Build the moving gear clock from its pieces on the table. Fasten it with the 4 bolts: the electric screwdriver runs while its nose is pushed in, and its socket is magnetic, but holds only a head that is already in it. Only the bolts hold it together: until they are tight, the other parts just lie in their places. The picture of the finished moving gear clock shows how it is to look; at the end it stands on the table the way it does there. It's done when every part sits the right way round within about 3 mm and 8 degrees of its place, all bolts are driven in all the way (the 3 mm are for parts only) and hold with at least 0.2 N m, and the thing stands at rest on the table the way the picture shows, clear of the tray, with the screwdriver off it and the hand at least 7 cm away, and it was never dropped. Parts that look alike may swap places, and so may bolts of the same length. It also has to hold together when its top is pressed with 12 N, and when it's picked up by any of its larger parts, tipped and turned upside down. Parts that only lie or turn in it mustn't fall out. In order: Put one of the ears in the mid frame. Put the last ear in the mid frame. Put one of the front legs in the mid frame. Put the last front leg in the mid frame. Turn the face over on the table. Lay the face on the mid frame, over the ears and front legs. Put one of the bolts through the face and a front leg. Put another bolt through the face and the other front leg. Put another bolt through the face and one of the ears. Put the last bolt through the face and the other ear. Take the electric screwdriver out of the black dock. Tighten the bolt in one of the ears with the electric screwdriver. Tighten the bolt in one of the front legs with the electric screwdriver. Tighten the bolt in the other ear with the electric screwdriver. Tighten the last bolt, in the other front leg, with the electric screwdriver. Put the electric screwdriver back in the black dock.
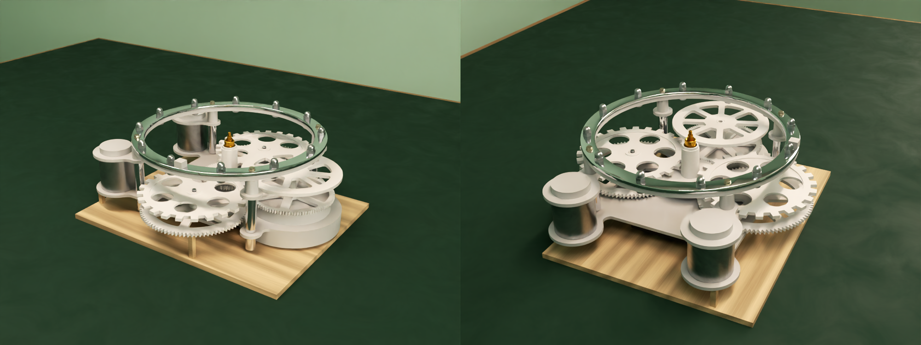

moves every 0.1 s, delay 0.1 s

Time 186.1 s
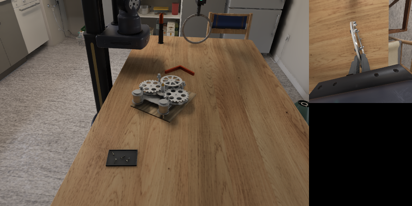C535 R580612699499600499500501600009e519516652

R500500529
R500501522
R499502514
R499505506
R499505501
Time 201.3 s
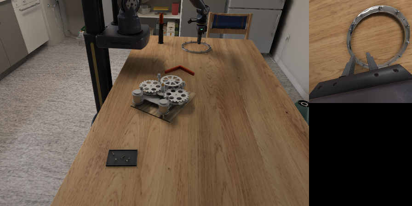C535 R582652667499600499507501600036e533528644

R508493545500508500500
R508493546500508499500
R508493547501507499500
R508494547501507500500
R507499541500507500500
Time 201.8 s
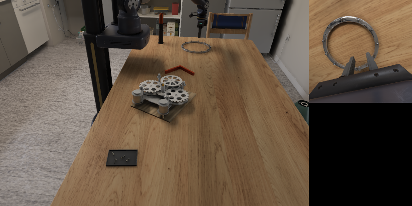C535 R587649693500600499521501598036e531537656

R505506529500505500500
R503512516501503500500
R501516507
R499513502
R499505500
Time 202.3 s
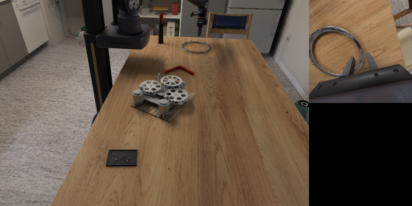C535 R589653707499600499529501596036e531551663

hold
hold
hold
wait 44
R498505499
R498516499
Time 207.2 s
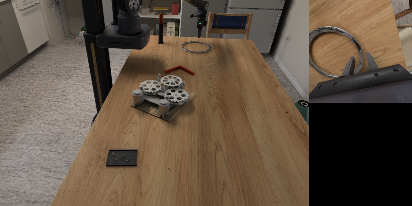C535 R589655707499600499529501596036e531552663

R498523500
R498522500
R498518500500500499500
R499516500
R499512500
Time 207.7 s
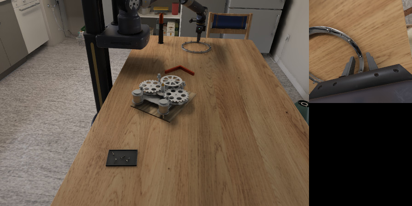C535 R589665707500600499529501596036e532560664

hold
hold
R499499499500500500464
R499499499
hold
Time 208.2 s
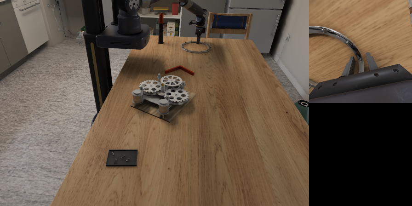C535 R589668707500600499529501596033e532563665

hold
hold
hold
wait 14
R499491499503500499500
R499480499507500498500
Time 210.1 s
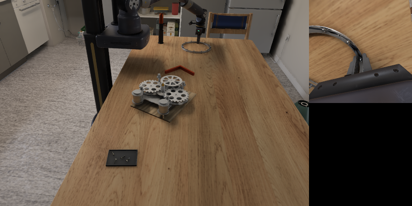C535 R589669707500600499529501596016e532563665

R498467496512500497500
R496457492515500496500
R496455488516500495500
R495459486517500495500
R495463484517500495500
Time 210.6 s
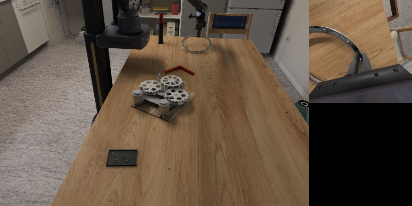C535 R588652705506597523528477593015e531538656

R493467483516500496500
R492469481516500496500
R492470478516500496500
R491472476516500496500
R490473474517500495500
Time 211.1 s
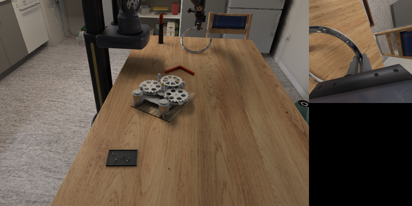C535 R585634696515583553524445580015e528519641

R489475473516500495500
R490476473516500495500
R492472479513500496500
R494463487509500497500
R496454493504499498500
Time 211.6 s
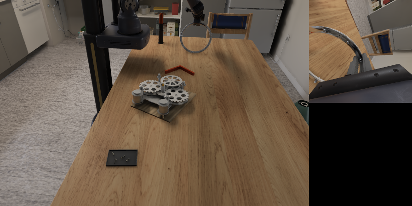C535 R580620682522561576518421558015e526511627

R498451497501499499500
R497453495500500499500
R496459490
R494468482499501500500
R491477473499502500500
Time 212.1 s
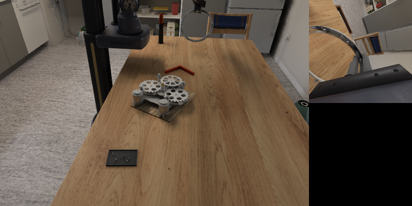C535 R579596679523558578517419556015e512497621

R486486466
R484492459499502499500
R482496454499502500500
R481498454500502500500
R482499454500502500500
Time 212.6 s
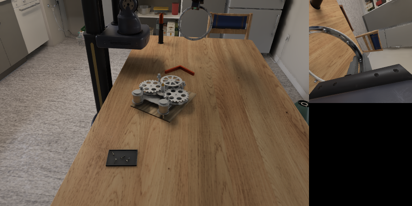C535 R572589659526559576519419556015e502490611

R482500454500502500500
R482500454500502500500
R482500455500502500500
R481500454
R482499455499502500500
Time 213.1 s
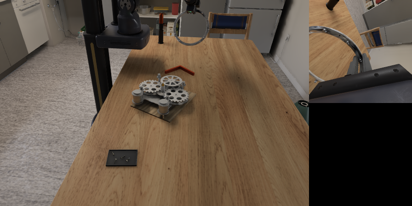C535 R563589634529558576521419554015e496487601

R481499455
R480499456500502500500
R482499456500502500500
R483500456500502500500
R483500455500502500500
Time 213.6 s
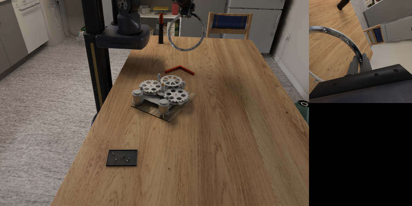C535 R553589610532558575523419553015e490487592

R483499455500502500500
R483498455499502500500
R483499456499502500500
R482499455500502500500
R482500454
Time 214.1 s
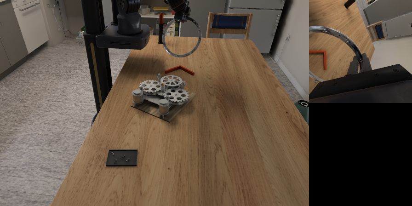C535 R544588586535558573525419552015e487489581

R482500453500502499500
R482500454
R482500453499502500500
R483500455499502501500
R483499455500503501500
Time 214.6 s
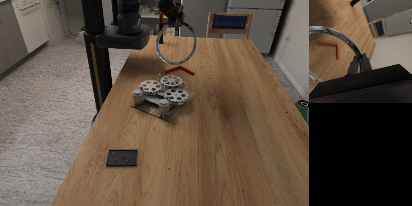C535 R535588560538557573526418551015e484493568

R483498454500503500500
R483498453
R483499454499502500500
R483500456500503500500
R483499456
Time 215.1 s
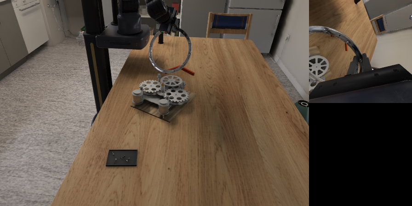C535 R526588535541558571529418550015e480500555

R483499455499502500500
R483499454499502500500
R483501457499502500500
R485504462499502500500
R490508473500502500500
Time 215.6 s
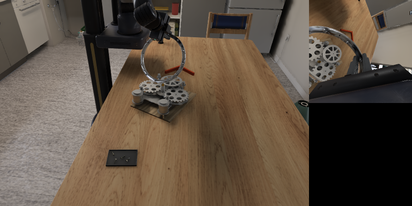C535 R517588510543558569531418548015e475512541

R495513484
R498517493
R499518499
R499513501499500501500
hold
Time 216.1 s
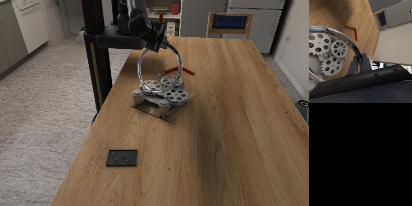C535 R514596501545557569532418547015e474522534

hold
hold
R500499501
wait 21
R500500501
R499506501
R500511503498500501500
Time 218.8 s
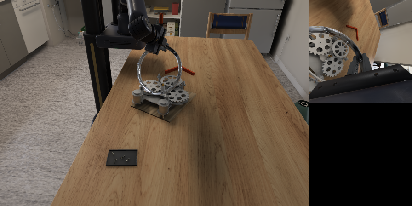C535 R514598501544558569532418548015e474522533

R501513505497501502500
R504512508495500503500
R506513511492500505500
R508513515490500507500
R509513516489500508500
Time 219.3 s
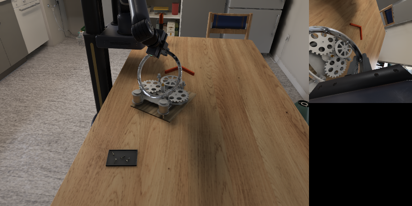C535 R515605504542565564536424554015e476520535

R509513515489500508500
R509514514489500508500
R508515513489500508500
R507515512490500508500
R507516511489499508500
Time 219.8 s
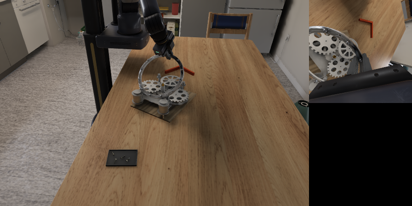C535 R520614512531582548546443568015e482510545

R508517511489499508500
R508518510489500508500
R506518510489500508500
R505519509489499507500
R504519508490499507500
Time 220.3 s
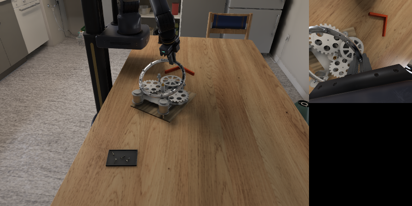C535 R524624517518594529552466578015e488506551

R503520507491500506500
R503520506492500506500
R503521506493500506500
R502521505493500506500
R501521503493500505500
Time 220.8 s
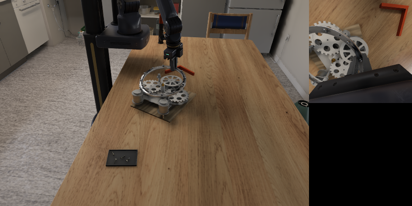C535 R526636521506599511555487583015e496508554

R501519503493500504500
R501515503495500503500
R501508502498500501500
hold
hold
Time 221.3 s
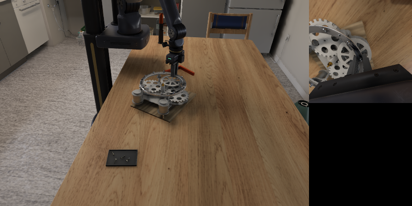C535 R527645521499600499555502583016e503512554

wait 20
R500499502
R500499503
R500499503
R500499503
R499499502501500500500
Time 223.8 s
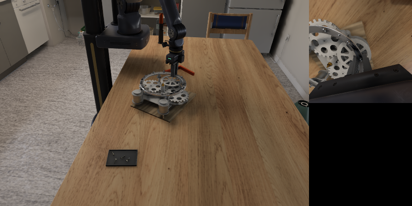C535 R527645522499600499555501584016e503512554

R499499501
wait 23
R499499500
R499498500
hold
R499499500500499500500
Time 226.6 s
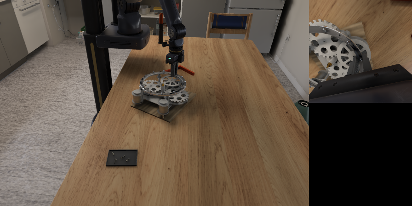C535 R527645522499600500555501584016e502512554

hold
hold
hold
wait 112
R500500500501500499515
hold
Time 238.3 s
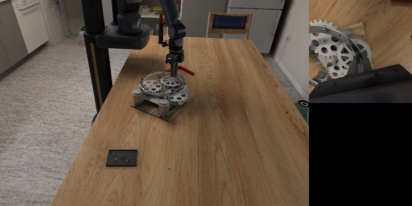C535 R527645522499600500554501584016e502512554

hold
R499500501500500500500
hold
hold
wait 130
R500495500
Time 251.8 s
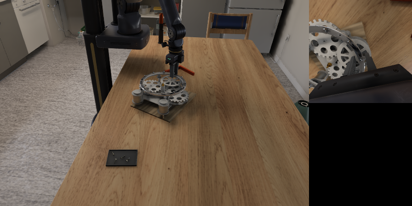C535 R527645522499600500554500584030e502512554

R500486500
R499477500
R499470500
R499468500
R500474501
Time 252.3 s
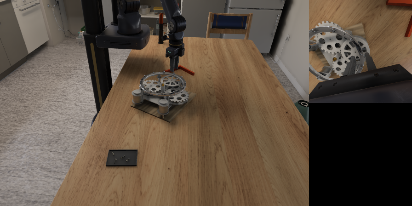C535 R526634522500600500554500584030e499506558

R500482501
hold
R499498500
hold
R500499500
hold
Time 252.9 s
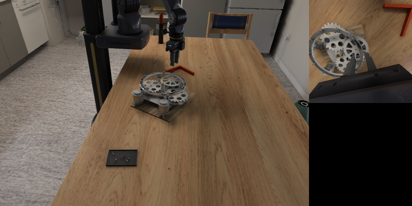C535 R526628522499600500554500584030e496502562

hold
B500499500
B499496500
B497491500
B495485500
B493479500
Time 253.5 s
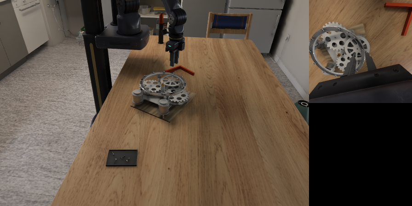C535 R525628519499600500554500584030e495502560

B491475500
B490471501
B488466501
B487461500
B485456500
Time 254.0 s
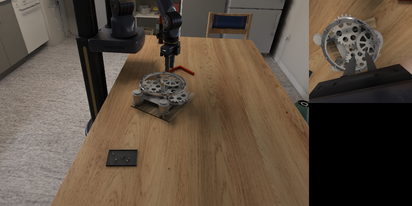C535 R518628504499600500554500584030e489502546

B484453500
B483449501
B482446501
B481443500
B479439500
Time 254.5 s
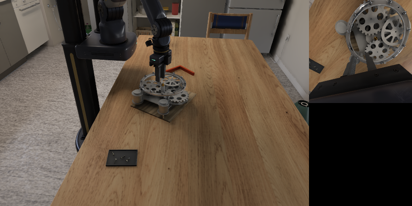C535 R506628478499600500554500584030e477502521

B478437501
B478434501
B478432501
B477432501
B476431500
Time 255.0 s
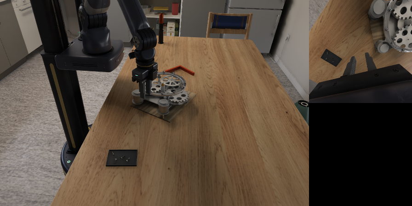C535 R491628444499600500554500584030e462502487

B476430500
B476429501
B477431501
B477433500
B477432501
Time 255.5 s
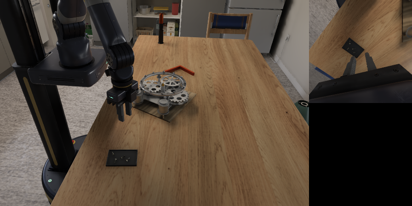C535 R474628407499600500554500584030e445502450

B478433501
B479437500
B479439500
B480442501
B481443501
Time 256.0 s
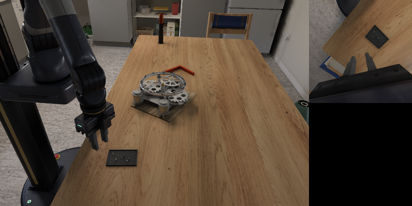C535 R459628373499600500553500585030e430502416

B483448500
B484452500
B485455501
B486458501
B487463500
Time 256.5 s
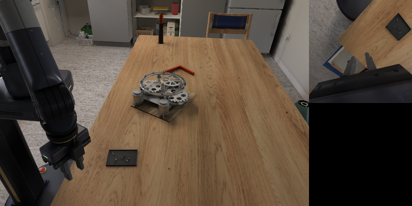C535 R447628347499600500553500585030e418502389

B489469500
B491474500
B493478500
B494482500
B496488501
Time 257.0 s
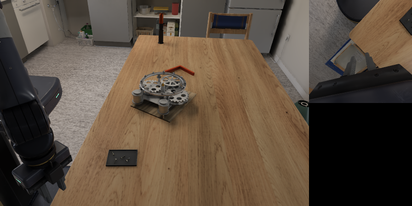C535 R441628332499600500553500585030e410502373

B498494500
hold
hold
hold
hold
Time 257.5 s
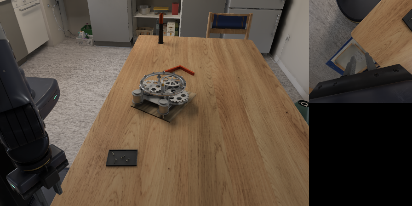C535 R440628330499600500553500585030e409502370

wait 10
R500500501500500500481
R503501507500499500500
R509504515500497500500
R515506524500495500500
R519508532500493500500
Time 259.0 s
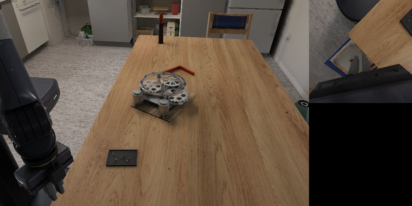C535 R443629335499600500551500586011e410502371

R523510537500493500500
R526510540500493500500
R526510539500492500500
R525511539500492499500
R526512540501492499500
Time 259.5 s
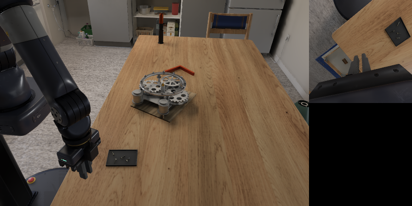C535 R456635355499600500538501593011e421503380

R527512539501492500500
R525511538500493500500
R525510539500493499500
R525510538500492499500
R527510538501492500500
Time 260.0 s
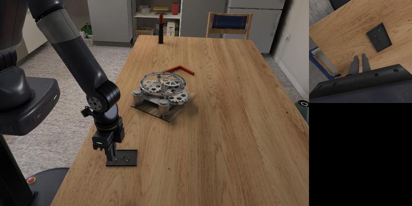C535 R470641377499600499524501597011e432507391

R525510538501493500500
R523510537500493499500
R518509530500494499500
R512506520501496500500
R505503510501498500500
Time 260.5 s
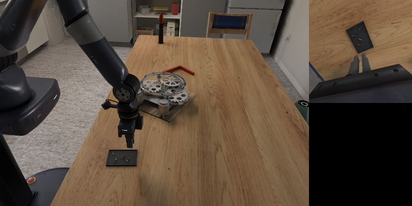C535 R482647396499600499512501599011e442513403

R501500504
hold
hold
R499499499
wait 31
R497500500501503502500
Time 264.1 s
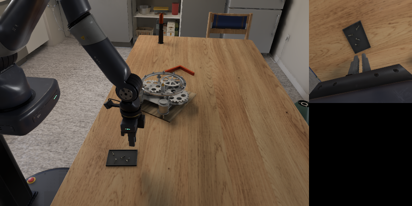C535 R483647397499600500510500599011e443514404

R495501499503507505500
R493502498504510508500
R492503498505512510500
R492503499506513511500
R492503499507514511500
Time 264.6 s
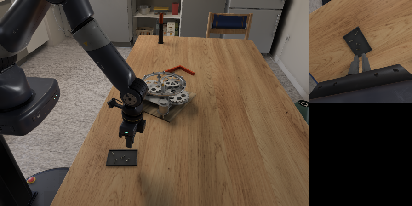C535 R480649397487599507527496596011e445517402

R492502498507514511500
R492502498507513510500
R493503499507512510500
R493503499507512511500
R492503499507512511500
